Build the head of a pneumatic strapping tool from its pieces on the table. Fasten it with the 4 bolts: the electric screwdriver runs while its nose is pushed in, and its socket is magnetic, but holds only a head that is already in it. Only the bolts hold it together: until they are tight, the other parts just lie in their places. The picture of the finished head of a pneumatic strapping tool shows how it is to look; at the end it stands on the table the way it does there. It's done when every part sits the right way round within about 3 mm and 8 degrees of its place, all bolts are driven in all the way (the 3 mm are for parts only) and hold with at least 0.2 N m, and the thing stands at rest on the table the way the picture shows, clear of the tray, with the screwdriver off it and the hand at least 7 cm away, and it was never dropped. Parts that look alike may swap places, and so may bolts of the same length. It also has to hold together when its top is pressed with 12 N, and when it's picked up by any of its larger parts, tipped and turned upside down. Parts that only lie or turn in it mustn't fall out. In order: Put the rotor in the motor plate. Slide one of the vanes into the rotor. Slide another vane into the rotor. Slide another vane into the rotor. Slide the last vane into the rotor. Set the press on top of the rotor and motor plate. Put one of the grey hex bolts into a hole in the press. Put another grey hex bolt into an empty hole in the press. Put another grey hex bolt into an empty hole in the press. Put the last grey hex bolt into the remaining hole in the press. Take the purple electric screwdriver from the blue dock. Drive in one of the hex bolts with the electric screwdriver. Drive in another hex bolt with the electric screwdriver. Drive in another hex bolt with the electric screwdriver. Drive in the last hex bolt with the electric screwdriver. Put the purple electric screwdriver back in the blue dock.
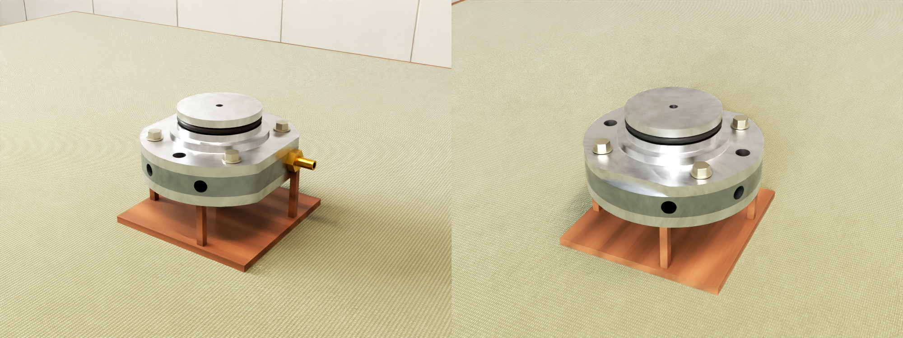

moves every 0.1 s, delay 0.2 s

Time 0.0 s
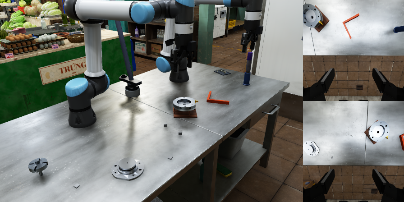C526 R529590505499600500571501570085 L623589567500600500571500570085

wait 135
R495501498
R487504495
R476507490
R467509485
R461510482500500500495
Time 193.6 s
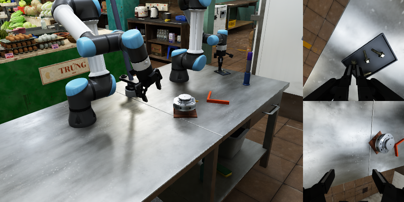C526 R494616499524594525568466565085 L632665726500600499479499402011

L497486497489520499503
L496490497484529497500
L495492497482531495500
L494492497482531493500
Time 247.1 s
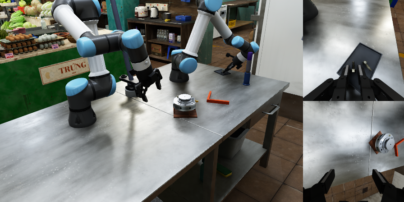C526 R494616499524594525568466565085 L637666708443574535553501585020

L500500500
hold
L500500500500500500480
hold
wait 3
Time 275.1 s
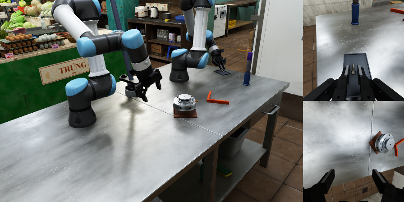C526 R494616499524594525568466565085 L636662719527564428406500465019

hold
L500501500
L500503500
L500505500
L499506500
L499506500
L500505500
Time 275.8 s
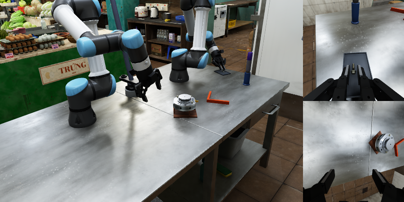C526 R494616499524594525568466565085 L636664719527564428406500465019

L501505500
L501505500
L500505500
L500500500
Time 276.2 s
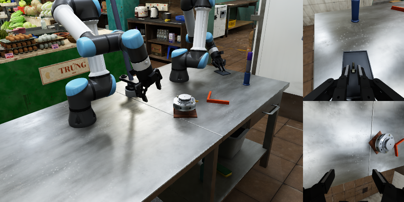C526 R494616499524594525568466565085 L636666719527564428406500465019

hold
L500500500500500500500
hold
hold
hold
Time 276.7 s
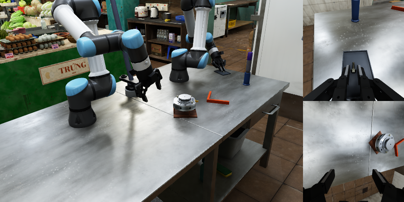C526 R494616499524594525568466565085 L636666719527564428406500465019

L500500500500500500491
L500500500500500500491
L500500500500500500484
L500498500
hold
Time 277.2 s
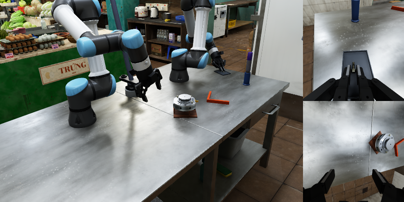C526 R494616499524594525568466565085 L636666719527564428406500465013

L500501500
hold
hold
hold
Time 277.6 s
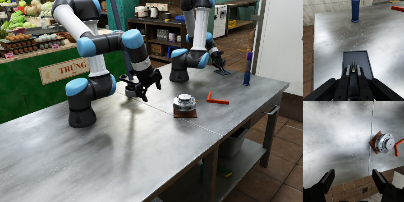C526 R494616499524594525568466565085 L636666719527564428406500465013

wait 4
L500497499
L500489498
L500482494501500500500
L500478484502501498500
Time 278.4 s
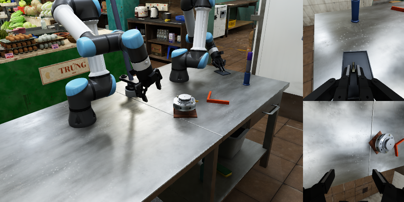C526 R494616499524594525568466565085 L636664719527564428407500464013

L499476473504502497500
L499476463505502496500
L498477457506503496500
L498478456506503495500
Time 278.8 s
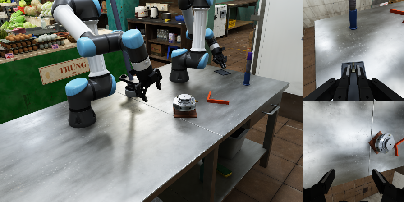C526 R494616499524594525568466565085 L636654708528567432406506466013

L498477455506503495500
L498477453507503495500
L499478454507504495500
L499477454508504495500
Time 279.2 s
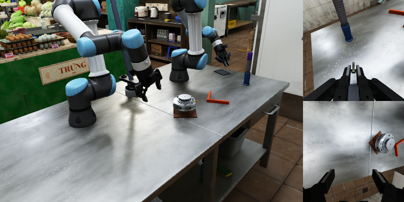C526 R494616499524594524568466565085 L636643685530573439405517473013

L498477455508504495500
L495478454508505494500
L492481455509505494500
L488484454510505494500
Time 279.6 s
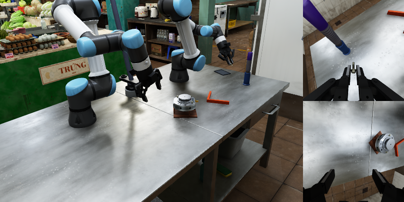C526 R494616499524594525568466565085 L635634668532578446405525481013

L484488453510505494500
L479493454510506494500
L476497456511506495500
L473499457511506495500
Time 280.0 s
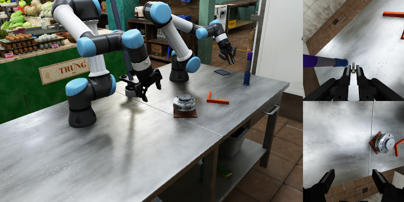C526 R494616499524594525568466565085 L629629648534583456407535493013

L471500456511506496500
L470501457511506496500
L471502458510506496500
L471502458511507496500
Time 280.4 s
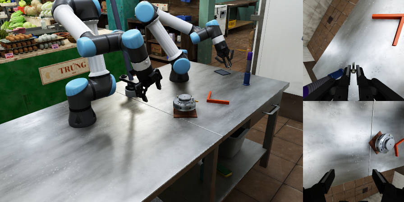C526 R494616499524594525568466565085 L617629629536588468409540508013

L472501459511507497500
L472500458511507497500
L472501459511507498500
L472501458511507498500
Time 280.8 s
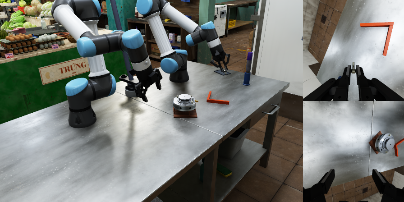C526 R494616499524594525568466565085 L605630610538591480412542524013

L472501457511507499500
L471500457511507499500
L471499458511507500500
L470500459511507500500
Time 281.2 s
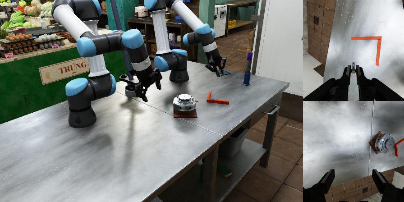C526 R494616499524594524568466565085 L592630589539592494417537541013

L469501460511507500500
L468501464511507501500
L465501467510506501500
L461501470510506501500
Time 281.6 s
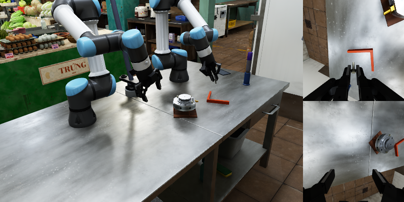C526 R494616499524594524568466565085 L580630574538592505421530554013

L457502473510506502500
L455504476510505502500
L454505478509505502500
L454504479509505502500
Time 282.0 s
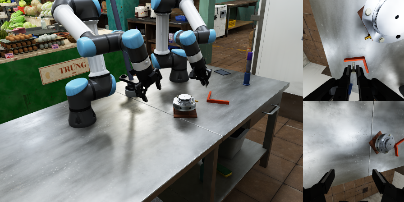C526 R494616499524594524568466565085 L562631562538591516426520564013

L454504479508505503500
L453504479508504503500
L454504480508504502500
L457505481507503502500
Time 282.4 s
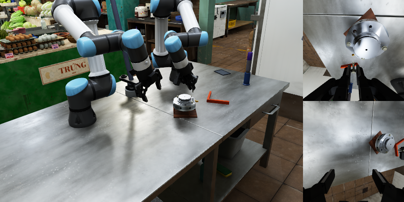C526 R494616499524594524568466565085 L542632552537589525431509571013

L462506483506502502500
L472506487505502502500
L483507493503502502500
L495509499502501502500
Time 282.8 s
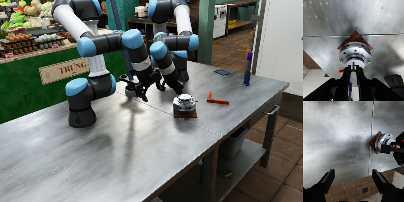C526 R494616499524594525568466565085 L526635544537588531434501575013

L501508502
L504506502
L503503502
hold
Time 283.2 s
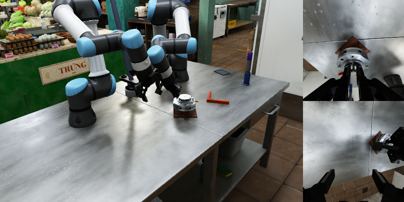C526 R494616498524594525568466565085 L525638544536588532435499576013

hold
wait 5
L500501500
L502508500
L503515501
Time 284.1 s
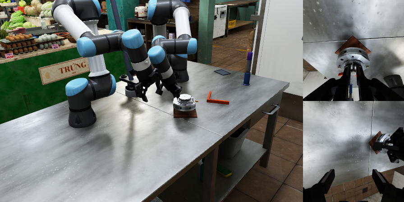C526 R494616499524594525568466565085 L525638545535588532434499576013

L504517502501499500500
L502509501
hold
hold
